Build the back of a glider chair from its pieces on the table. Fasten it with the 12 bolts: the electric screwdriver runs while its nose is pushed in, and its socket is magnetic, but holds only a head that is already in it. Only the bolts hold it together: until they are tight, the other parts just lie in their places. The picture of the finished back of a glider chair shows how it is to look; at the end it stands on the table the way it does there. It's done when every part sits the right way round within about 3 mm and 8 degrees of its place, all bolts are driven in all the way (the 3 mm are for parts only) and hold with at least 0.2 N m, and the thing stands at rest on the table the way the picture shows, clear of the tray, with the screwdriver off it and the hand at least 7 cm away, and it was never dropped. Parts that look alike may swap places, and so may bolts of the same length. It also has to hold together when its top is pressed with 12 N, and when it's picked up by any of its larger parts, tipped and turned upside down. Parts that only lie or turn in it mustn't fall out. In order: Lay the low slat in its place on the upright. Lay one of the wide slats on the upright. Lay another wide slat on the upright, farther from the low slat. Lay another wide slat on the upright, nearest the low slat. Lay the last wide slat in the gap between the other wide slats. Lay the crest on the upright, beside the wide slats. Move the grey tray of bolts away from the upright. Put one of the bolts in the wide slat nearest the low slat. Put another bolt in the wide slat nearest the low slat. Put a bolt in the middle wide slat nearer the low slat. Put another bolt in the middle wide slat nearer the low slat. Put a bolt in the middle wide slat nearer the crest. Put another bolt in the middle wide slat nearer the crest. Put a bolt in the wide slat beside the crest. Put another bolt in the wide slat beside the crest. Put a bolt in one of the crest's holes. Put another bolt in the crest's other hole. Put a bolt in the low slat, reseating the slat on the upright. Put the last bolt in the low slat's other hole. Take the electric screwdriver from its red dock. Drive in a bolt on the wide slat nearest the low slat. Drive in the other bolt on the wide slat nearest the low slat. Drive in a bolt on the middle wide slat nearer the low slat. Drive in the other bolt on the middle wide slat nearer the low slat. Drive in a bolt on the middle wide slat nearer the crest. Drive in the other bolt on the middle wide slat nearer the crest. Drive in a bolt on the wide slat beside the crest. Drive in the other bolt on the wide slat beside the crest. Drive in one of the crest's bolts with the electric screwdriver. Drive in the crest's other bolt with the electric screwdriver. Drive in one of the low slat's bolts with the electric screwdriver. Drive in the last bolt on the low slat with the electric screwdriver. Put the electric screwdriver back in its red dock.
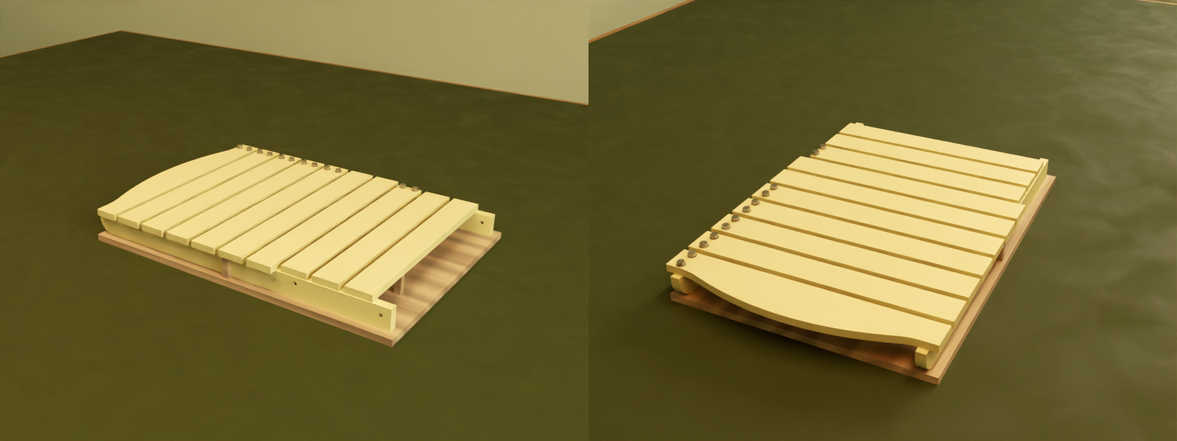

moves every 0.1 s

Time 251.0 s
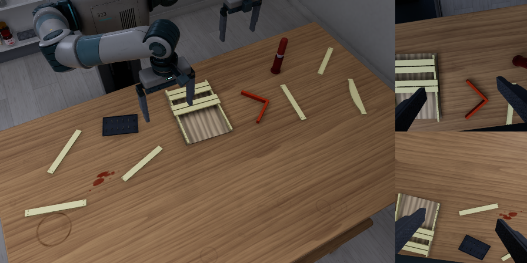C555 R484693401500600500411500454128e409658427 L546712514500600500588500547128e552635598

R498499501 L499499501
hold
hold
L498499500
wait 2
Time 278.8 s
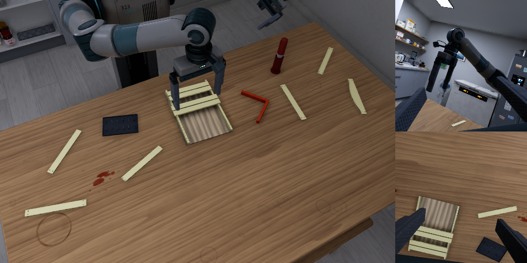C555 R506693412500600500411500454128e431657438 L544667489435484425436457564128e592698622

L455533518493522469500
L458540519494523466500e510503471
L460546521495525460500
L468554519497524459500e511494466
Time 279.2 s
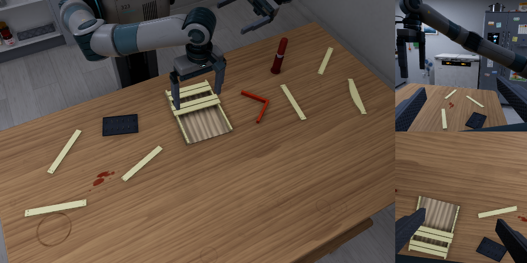C555 R506693412500600500411500454128e431657438 L532681495417508444444486581128e594699614

Re504504503 L483555515500520463500e509494469
L495551513502517467500
L504550514503516466500e506489473
Re504500503 L513546512504515466500
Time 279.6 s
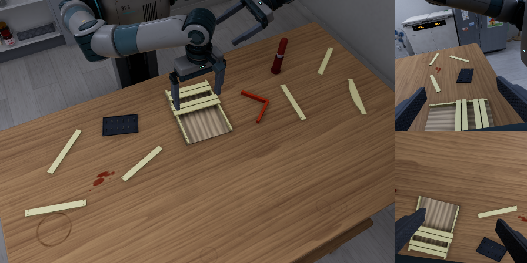C555 R506693412500600500411500454128e431658438 L531700499418544463460505592128e597697605

L519542510505513468500e504483476
L524538509506510469500
L530531509506509470500e502479480
L533527509507507471500
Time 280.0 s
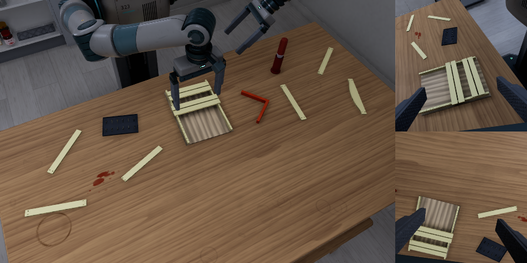C555 R506693412500600500411500454128e430657437 L540714503436573476476510597128e598692598

L536521508507506473500e501482482
Re505504503 L538516507507505474500
L538511507507504475500e499482485
L537506508507502477500
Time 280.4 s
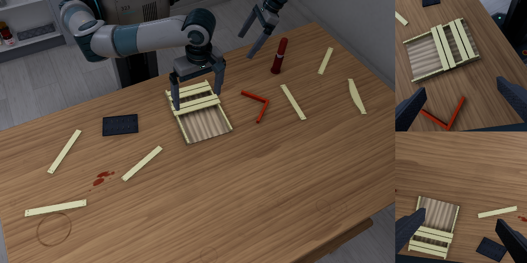C555 R506693412500600500411500454128e431658438 L554720505461591487485508599128e598687592

L535501507507501479500e498481489
L533498507506501481500
L530496507506501482500
L527495507505500484500e499487492
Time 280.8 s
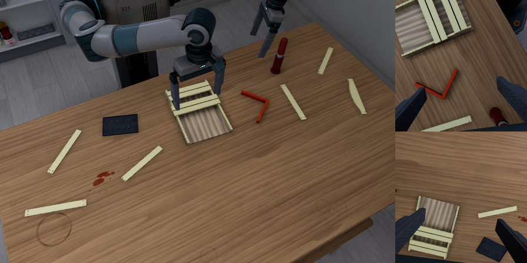C555 R506693412500600500411500454128e431658438 L567719508483598494487504599128e598681589

L523494506504499486500
L519493505503499489500
L515494505503500491500
L512495504503500493500
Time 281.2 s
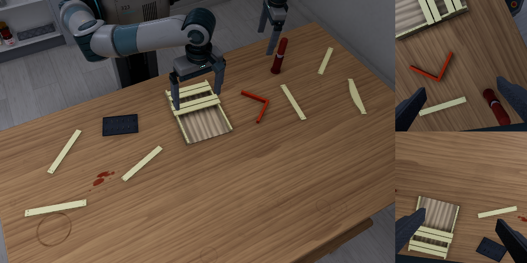C555 R506693412500600500411500454128e431658438 L574717509496600498487501599128e597678588

L508496503502500495500
L504496502501499496500e499495497
L501497501
L499498500500500499500
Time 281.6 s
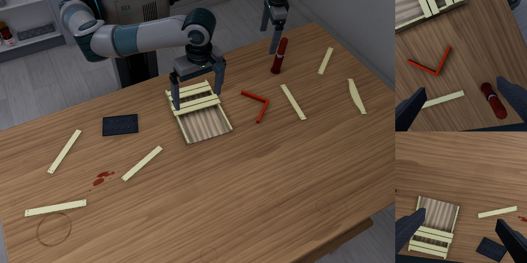C555 R506693412500600500411500454128e431658438 L576716510500600500486500599128e597676587

hold
hold
hold
hold
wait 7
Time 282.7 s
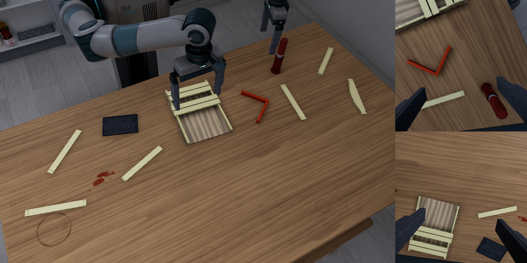C555 R506693412500600500411500454128e431658438 L576717510500600500486500599128e597676587

R498500501500500500460
R495502501500502500460
R491506501500504500461e491501496
R485513501500508500500e481501491
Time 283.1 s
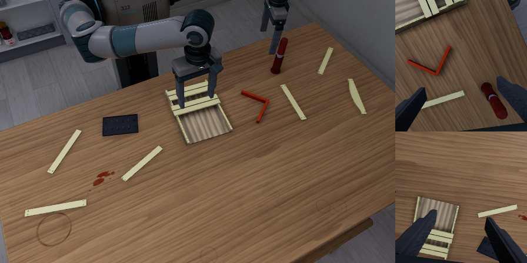C555 R504694412499600500410500457075e429658437 L576717510500600500486500599128e597676587

R480520502500512500500e472500489
R474528502500517499500e463497487
R468534503500521499500e457497487
R464538504501524500500
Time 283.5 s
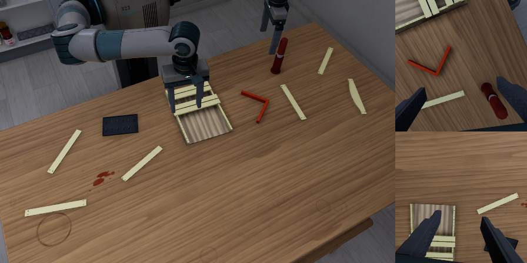C555 R495705413500600499403500477072e416657432 L576717510500600500486500599128e597676587

R462541504501525500500
R462544505501525500500
R463545505501525500500
R463544506501525499500e461516488
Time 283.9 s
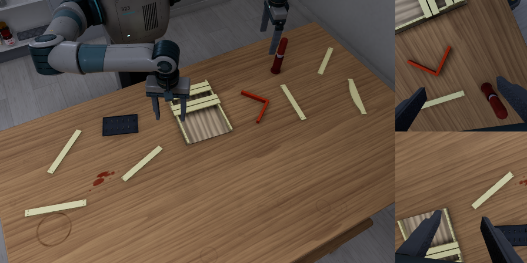C555 R482721414500600500400500509072e400662427 L576717510500600500486500599128e597677587

R462544506500526499500
R461544506500526500500e462521490
R460545505501525500500
R462543505501525500500
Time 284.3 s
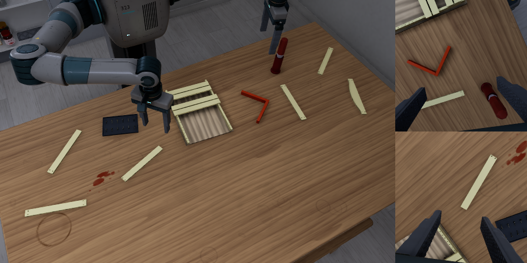C555 R469737416500600500408500540072e385668423 L576716510500600500486500599128e597676587

R463542505501524500500
R468536505500521500500
R473530504500517500500
R480521502500513500500
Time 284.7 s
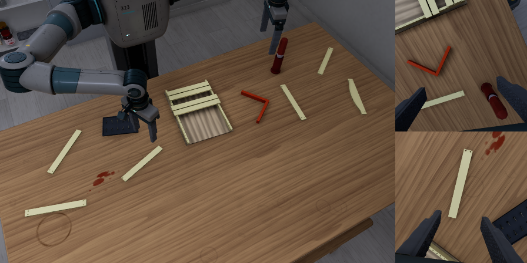C555 R458750417500600500421501561072e374675422 L576716510500600500486500599128e597676587

R486515501500509500500 L499499501
R492508501500505500500
hold
hold
R499499500
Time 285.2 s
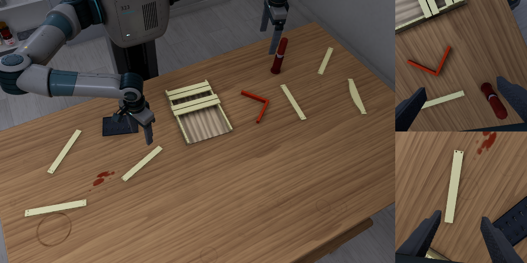C555 R455753417500600500425500566072e370677422 L576717510500600500486500599128e597676587

hold
hold
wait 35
R499501500500500500468
R499505498
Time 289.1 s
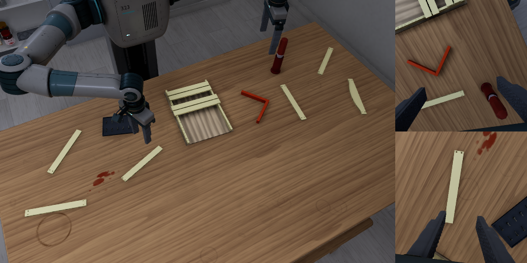C555 R455754417500600500425500566041e370677422 L576717510500600500486500599128e597676587

R498512494
R496519490
R495528486500501500500
R495535482
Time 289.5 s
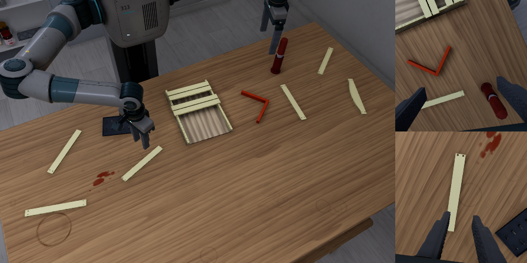C555 R454761413500600500425500567040e370681422 L576717510500600500486500599128e597676587

R496540480e503522497
R496540481
R497536485
R497529489
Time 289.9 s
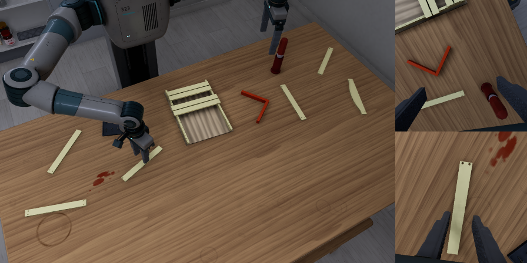C555 R453775407500600500426500567040e371689421 L576717510500600500486500599128e597677587

R498523493
R499516496
R499511499
R500506500
